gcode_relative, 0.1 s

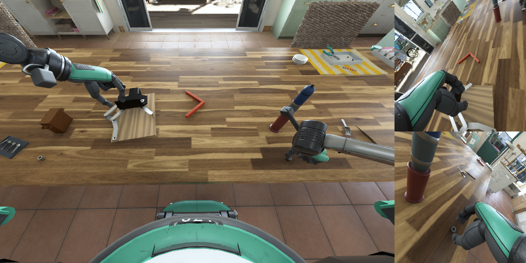R 325 -368 45, 0 0 -100, 18 -98 0, 31, tips 15 24 124, 24 69 125, 7 69 125, -10 40 66, -22 39 59. L 468 270 192, 0 0 -100, -71 71 0, 23, tips 15 -28 125, 23 -66 126, 7 -66 126, -10 -41 65, -22 -39 59. Base. Head -1 49. Camera 137 -1 506, 54 -1 -84, -1 -100 0

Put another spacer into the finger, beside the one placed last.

T1 G91 G1 X0.1 Y0.0 Z-7.5 A0.3 B0.0 C0.0 S30.9
T2 G91 G1 X0.0 Y0.0 Z0.0 A0.0 B0.0 C0.0 S23.5
